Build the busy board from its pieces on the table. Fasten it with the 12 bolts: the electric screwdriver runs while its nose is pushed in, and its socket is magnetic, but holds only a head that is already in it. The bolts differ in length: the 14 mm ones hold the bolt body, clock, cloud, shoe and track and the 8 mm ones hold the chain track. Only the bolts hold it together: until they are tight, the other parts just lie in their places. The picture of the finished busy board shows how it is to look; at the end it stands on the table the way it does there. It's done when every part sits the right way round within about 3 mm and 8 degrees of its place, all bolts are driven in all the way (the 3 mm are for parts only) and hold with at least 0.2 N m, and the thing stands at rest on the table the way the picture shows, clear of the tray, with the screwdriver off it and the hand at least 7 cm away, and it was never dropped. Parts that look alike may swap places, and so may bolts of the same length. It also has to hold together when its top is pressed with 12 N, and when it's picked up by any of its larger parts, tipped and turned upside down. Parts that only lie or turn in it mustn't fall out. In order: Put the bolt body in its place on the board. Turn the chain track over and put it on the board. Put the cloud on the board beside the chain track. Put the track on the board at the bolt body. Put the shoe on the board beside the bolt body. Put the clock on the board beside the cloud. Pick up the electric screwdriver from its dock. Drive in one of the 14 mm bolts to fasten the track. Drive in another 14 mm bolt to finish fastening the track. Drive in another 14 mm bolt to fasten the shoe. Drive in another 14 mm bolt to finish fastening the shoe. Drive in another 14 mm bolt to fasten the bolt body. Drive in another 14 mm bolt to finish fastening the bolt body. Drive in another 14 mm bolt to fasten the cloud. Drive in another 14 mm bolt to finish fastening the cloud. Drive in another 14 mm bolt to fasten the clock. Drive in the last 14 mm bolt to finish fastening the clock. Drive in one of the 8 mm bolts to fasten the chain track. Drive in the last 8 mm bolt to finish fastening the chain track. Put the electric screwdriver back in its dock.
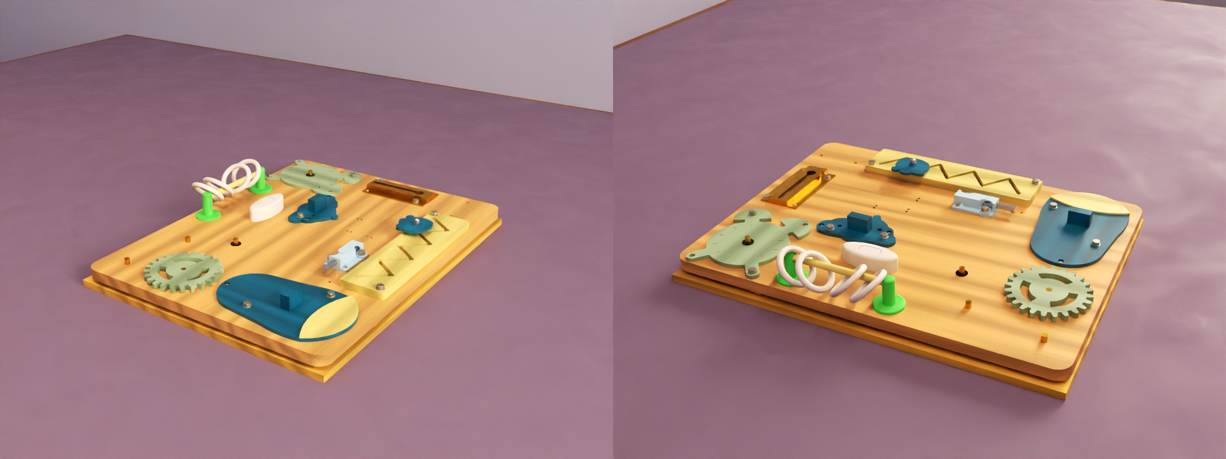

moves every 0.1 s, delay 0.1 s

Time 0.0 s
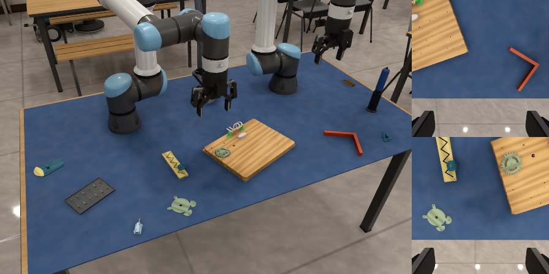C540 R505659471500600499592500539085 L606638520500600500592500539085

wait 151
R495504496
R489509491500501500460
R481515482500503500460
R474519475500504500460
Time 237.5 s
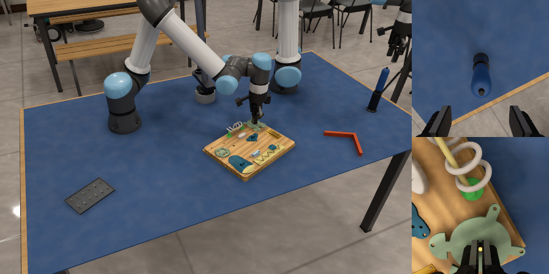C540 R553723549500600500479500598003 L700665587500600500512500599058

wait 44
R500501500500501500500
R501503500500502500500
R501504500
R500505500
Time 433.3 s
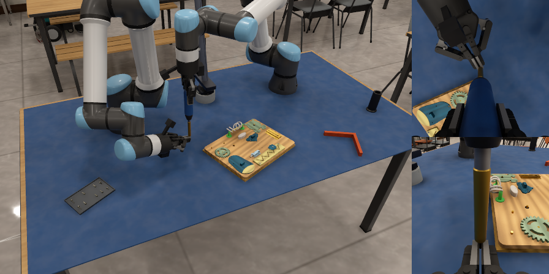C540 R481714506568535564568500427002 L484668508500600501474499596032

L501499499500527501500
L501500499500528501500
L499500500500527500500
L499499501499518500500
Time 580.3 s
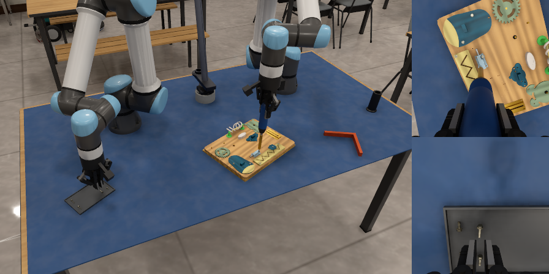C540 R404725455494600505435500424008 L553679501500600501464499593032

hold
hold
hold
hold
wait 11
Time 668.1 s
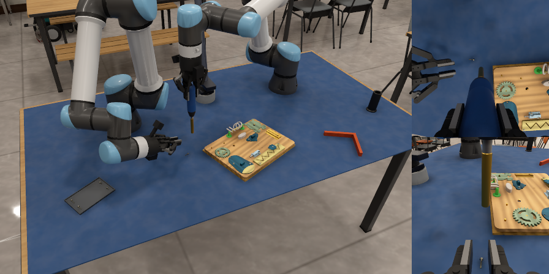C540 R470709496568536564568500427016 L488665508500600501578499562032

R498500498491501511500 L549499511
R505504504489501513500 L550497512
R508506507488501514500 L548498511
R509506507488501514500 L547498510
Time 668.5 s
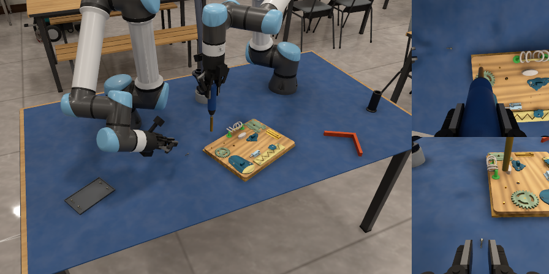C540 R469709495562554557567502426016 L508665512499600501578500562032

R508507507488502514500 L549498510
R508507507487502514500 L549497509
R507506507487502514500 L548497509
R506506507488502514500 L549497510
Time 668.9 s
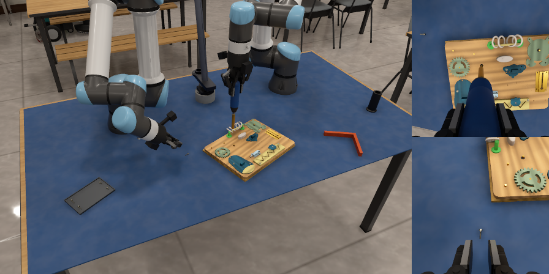C540 R472712497549575545565503424016 L529665516499600501578500562032

R506507507488501513500 L551499511
R507507507488501513500 L549500511
R506507507488502514500 L545499510
R506508506487502514493 L537499508
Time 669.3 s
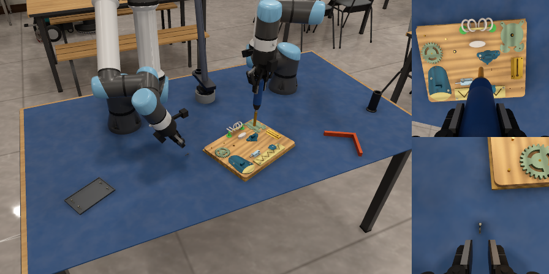C540 R475715500533590530563503422016 L551665520499600501578500562032

R506509505487502513500 L526499505
R505510505488502513500 L515499502
R504511503488501514500
R503511502489501513500 L501498500
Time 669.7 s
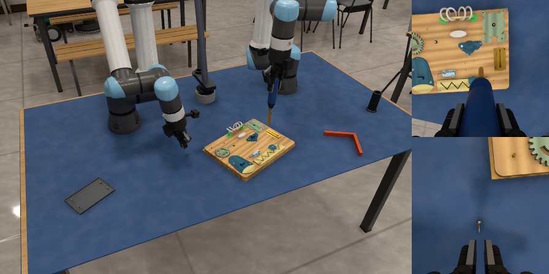C540 R478719502514598512560501420008 L563665522499600501578500562032

R501509501490501510500
R500507500492501508500 L500499500
R500507501495501505500
R500507501497500503500
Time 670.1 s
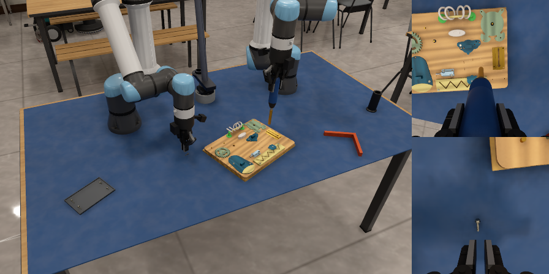C540 R479722503497600498558500419008 L563664522500600501578500562032

R500506500
R500505500
hold
hold
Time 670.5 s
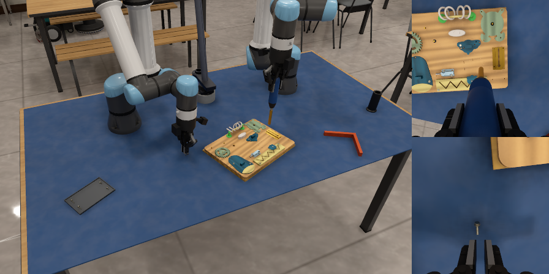C540 R479725503494600495558499419008 L563664522500600501578500562032

hold
hold
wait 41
R500502501
R499506503
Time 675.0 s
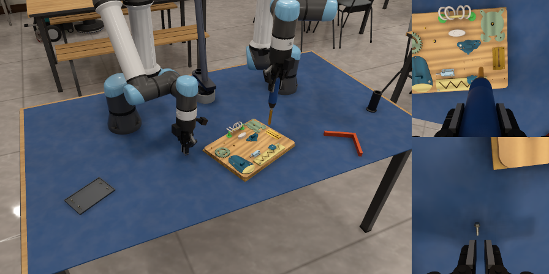C540 R479725503494600495558499419008 L563664522500600501578500562032

R499510503
R500510501
R500509500
R500507500
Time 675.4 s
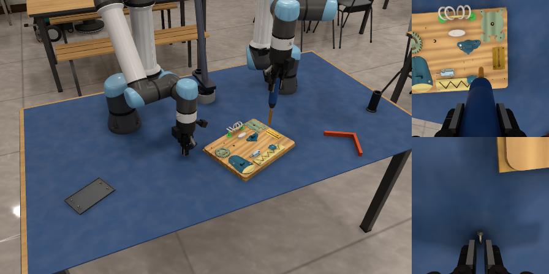C540 R478729504494600495558499419008 L563664522500600501578500562032

R500506500
R500505500
hold
R499504500
R499503500
R500502500
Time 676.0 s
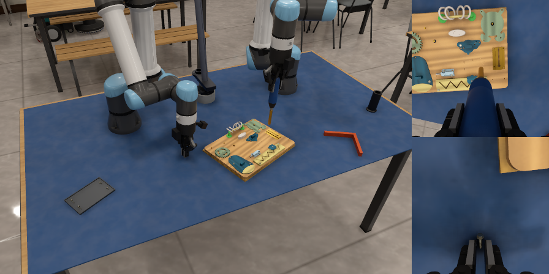C540 R478731504494600496558500419008 L563664522500600501578500562032

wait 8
R500501500
R500499500
hold
hold
hold
hold
hold
hold
hold
R500500500500500500503
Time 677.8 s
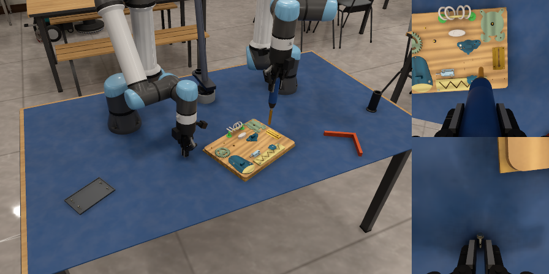C540 R478730504494600495558499419008 L563664522500600501578500562032

R500500500500500500503
hold
R500500500500500500497
hold
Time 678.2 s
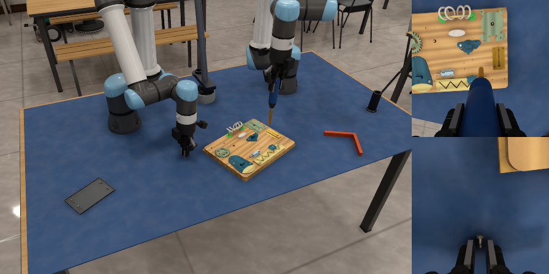C540 R478730504494600495558499419006 L563664522500600501578500562032

hold
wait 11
R500501501
hold
R500500500
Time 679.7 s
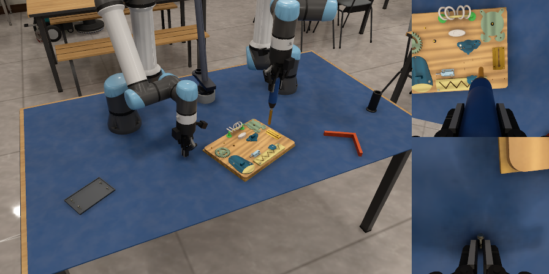C540 R478731504494600495558499419006 L563664522500600501578500562032

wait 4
R500500500500500500494
hold
hold
hold
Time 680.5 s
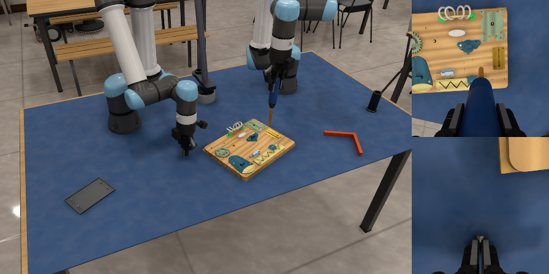C540 R478730504494600495558499419002 L563664522500600501578500562032

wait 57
R500499500 L499499500
R500494500501500499500 L493498498
R500489500502500498500 L485496496500501500500
R500489500505500495500 L472496494500504500500
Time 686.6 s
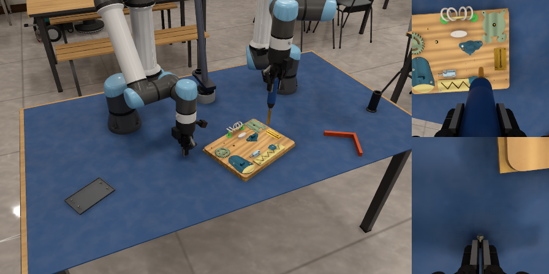C540 R478729504496600496558499419002 L561664521500600501578500562032

R501492501509499490500 L459496492500507500500
R501493500511499487500 L453496491500509500500
R500493500512499486500 L453495490500509501500
R501493500513498486500 L451494490500509501500
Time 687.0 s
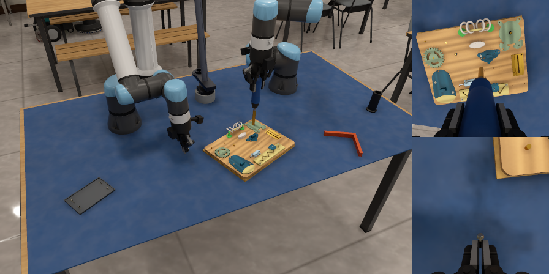C540 R479725504511599509559500420002 L543662518501600501585499553032

R501493501513498486500 L449494490500510501500
R500493500513499486500 L448495490499510501500
R500493500512499486500 L447496489499510501500
R500493500512498486500 L447497489500509501500
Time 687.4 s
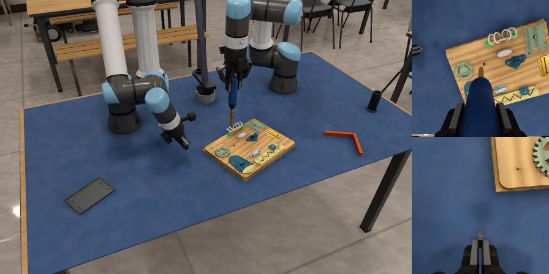C540 R479722504531591527562502421002 L521660514500600501591499540032

R500492499513498486500 L448497490500509501500
R499493499513499486500 L448497490500510501500
R499493499513499486500 L448498489500510500500
R498493498513498486500 L453503490500508500500
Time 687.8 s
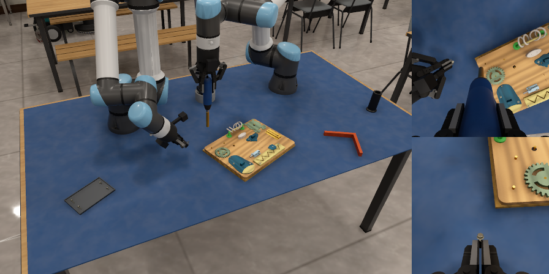C540 R479719504549577542564502423002 L498659510500600501596499527032

R498493497513498486500 L462507494499506501500
R499493498513498486500 L478511497
R501494500513498486500 L490512498500501501500
R503496502513498486500 L498509498
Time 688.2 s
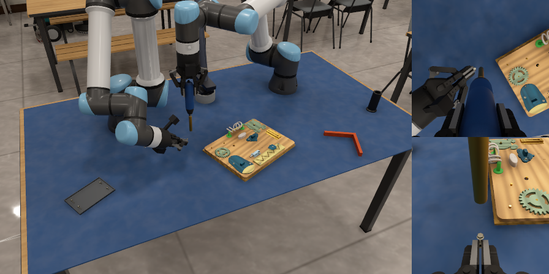C540 R478716503562556556566502425002 L484663508500600500598500519032

R505497504512498486500 L500506499
R505499505511498487500
R504500504510499489500 L501500500
R503500503508499492500
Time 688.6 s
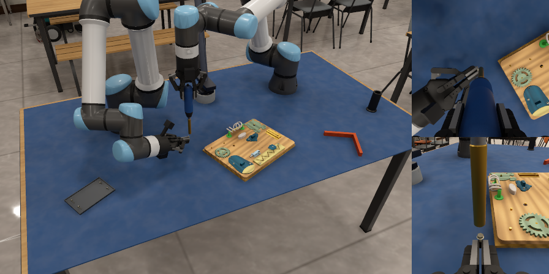C540 R480714505569532564568500427002 L483666508500600500598500519032

R502500503505499495500
R502500503503500497500
R502499502501500498500
hold
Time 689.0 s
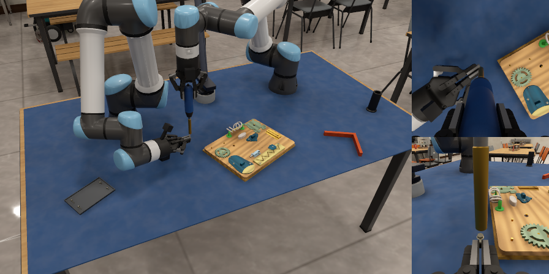C540 R481714506571523567568500427002 L484666508500600500598500519032

hold
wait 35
L499500500
L499502500
L499503500
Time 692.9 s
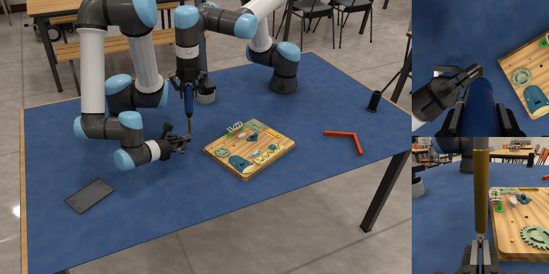C540 R481714506571523567569500427002 L483666508500600500598500519032

L500503500
L500502500
L500502500
L500502500
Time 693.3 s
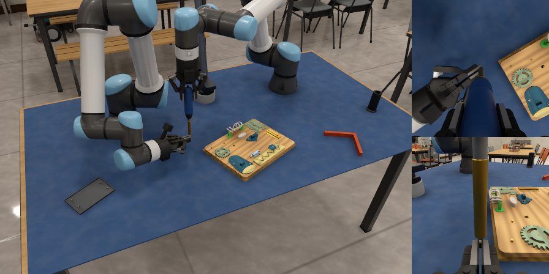C540 R481714506571523567569500427002 L483667508500600500598500519032

hold
L501501501500498500500
L501500501500494500500
L500500501500489500500
L498500501500486499500
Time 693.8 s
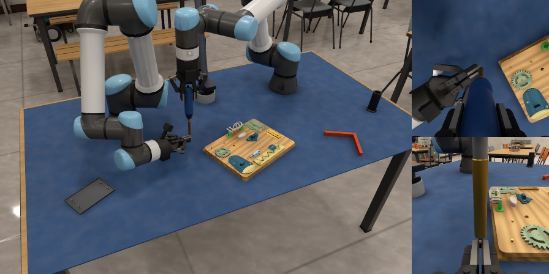C540 R481714506571523567569500427002 L483667508500600500597500526032

L499500500500485500500
L499501497501484500500
L501500497501483501500
L501500499500481500500
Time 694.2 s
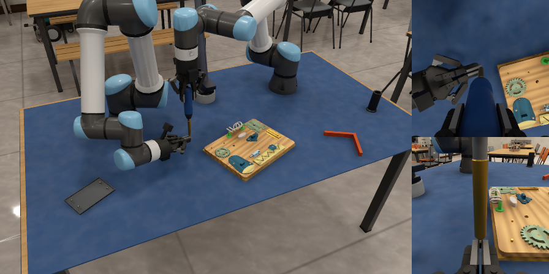C540 R481714506571523567569500427002 L483668508501600501588499548032

L501500501499473500500
L501500500500465500500
L501500500500459500500
L500500500500456500500
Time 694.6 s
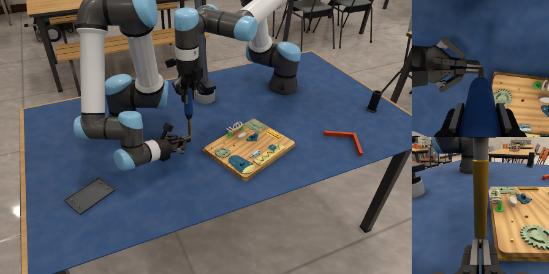C540 R481714506571523567569500427002 L484668508500600501558499582032

L500499500500454500500
L500498500500454500500
L500499500500458500500
L500499500500463500500
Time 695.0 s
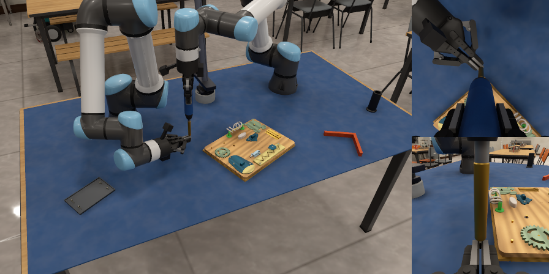C540 R481714506571523567569500427002 L484668508500600501493499600032

L500499500500485500500
L500499500500511500500
L499500500500525500500
L499500500500527500500
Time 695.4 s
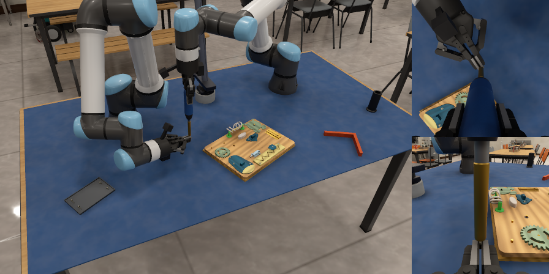C540 R481714506571523567569500427002 L484668508500600501484499599032

L501499500500527501500
L501499500500527501500
L500500500500518500500
hold
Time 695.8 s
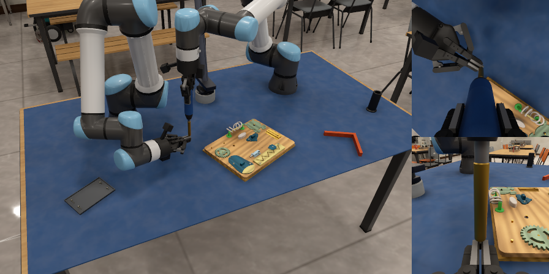C540 R481714506571523567569500427002 L484668508500600500525500597032

hold
hold
hold
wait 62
R500500500501500500514
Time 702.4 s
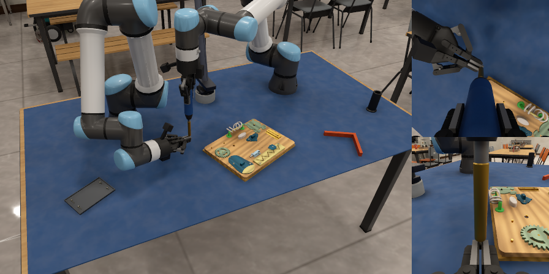C540 R481714506571523567569500427002 L484668508500600500526500597032

R500500500501500500510
L500499500
hold
R498500498 L501496501
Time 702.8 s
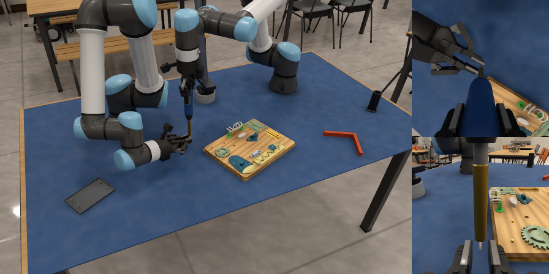C540 R481714506571522567569501427016 L484668508500600500526500597032

R493499493 L503490502
R486495486498499500493 L511488505500498500500
R479488479496497500500 L527491510500494500500
R476486476493494500500 L539496514500491500500
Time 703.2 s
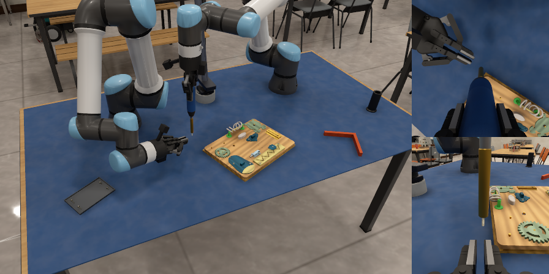C540 R477713502570524567569499428008 L487665509500600500523500597032

R475490476489491499500 L545499516500489500500
R475494478486489499500 L548501517500487500500
R475497480486488499500 L547501517500487499500
R475498480485488500500 L547502518500487499500
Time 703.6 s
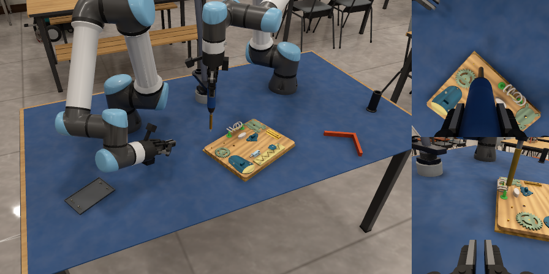C540 R465708492561535570578487439008 L508665516499600500505500600032

R476499482485488500500 L545503518501487499500
R477499483485488499500 L546504519501487500500
R476501482485488499500 L546507520500487499500
R475502481485488500500 L545509518500488499500
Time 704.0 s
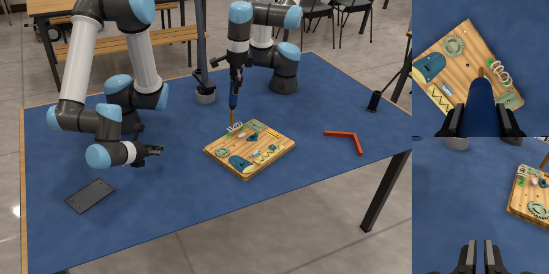C540 R454708484550551570587474457008 L528667524499600500485500599032

R474503483486488500500 L544511515501488499500
R473503483485488500500 L541512514501488499500
R473504483485488500500 L535514514500490499500
R473503483485488500500 L525515509500494499500
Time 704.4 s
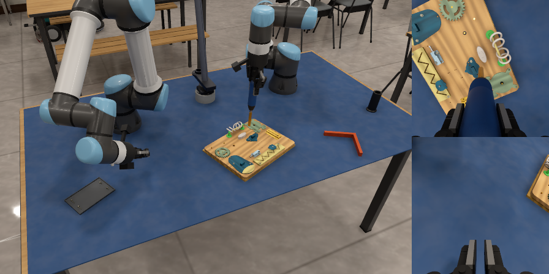C540 R443709477538566565592467479008 L547673530499600501468499595032

R472503485484488500500 L512513503
R472503485484488500500 L505510501500499500500
R472503485485488500500 L502506501
R472503484485488500500 L500503500
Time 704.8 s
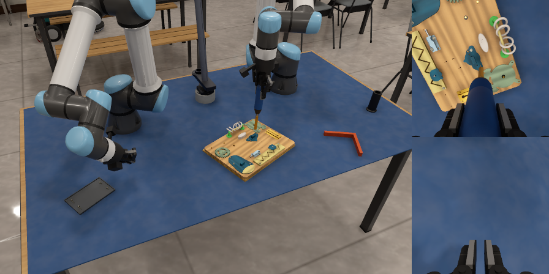C540 R429710469527580553593465506008 L552679532499600500464499593032

R472503484484489500500
R473504483484489500500
R473505483485488500500
R474505483485488501500
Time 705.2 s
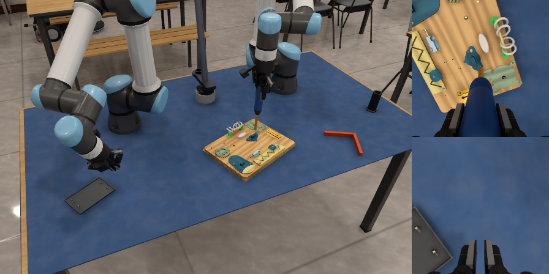C540 R418712463521589539591467526008 L552679532499600500464499593032

R475505482484489500500
R475505482484488500500
R474507482484488500500
R474507482484489500500
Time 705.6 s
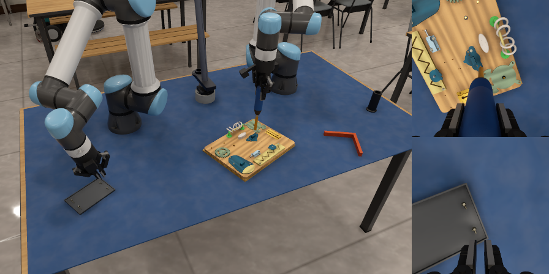C540 R406714455516596522584476548008 L552679532499600500464499593032

R474506484485489500500
R474506484485489500500
R474507482484488500500
R475509482485489500500
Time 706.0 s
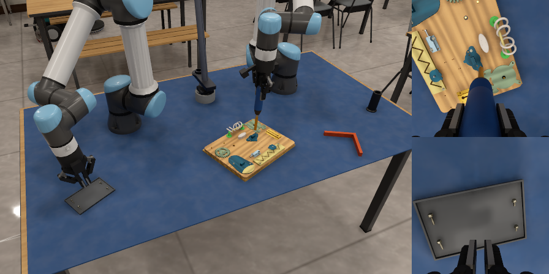C540 R395716448514599503575488565008 L552679532499600500464499593032

R478512484487491500500
R482513487490493500500
R489513491494496500500
R495511495
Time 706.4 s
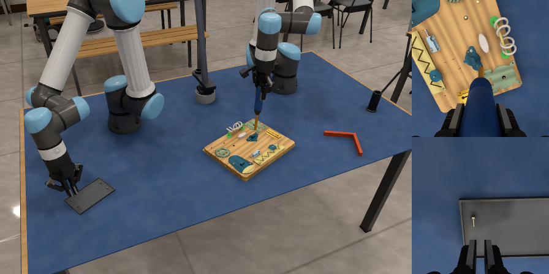C540 R386721442515598488566499575008 L552679532499600500464499593032

R498509498
R500505499499500501500
hold
R500501500
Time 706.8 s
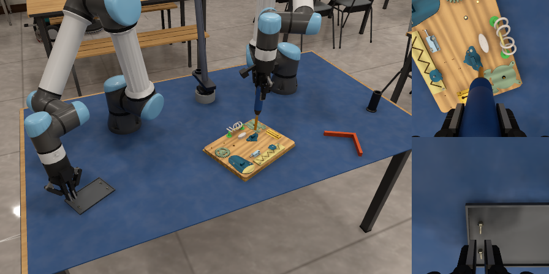C540 R385724441514598487565500576008 L552679532499600500464499593032

hold
hold
hold
hold
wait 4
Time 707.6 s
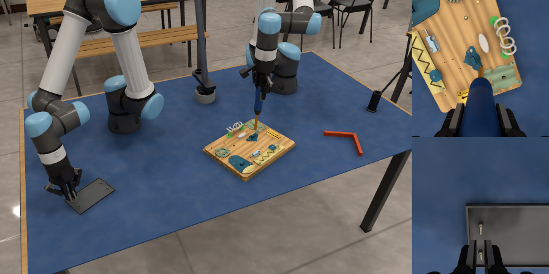C540 R385725441514598487565501576008 L552679532499600500464499593032

hold
hold
hold
hold
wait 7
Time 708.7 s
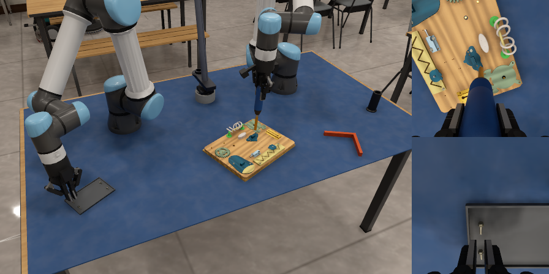C540 R385725441514598487565501576008 L552679532499600500464499593032

hold
hold
hold
hold
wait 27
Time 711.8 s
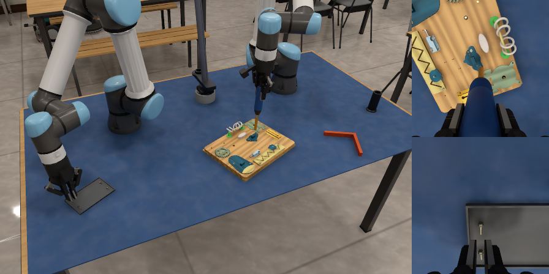C540 R385725441514598487565501576008 L552679532499600500464499593032

hold
hold
hold
hold
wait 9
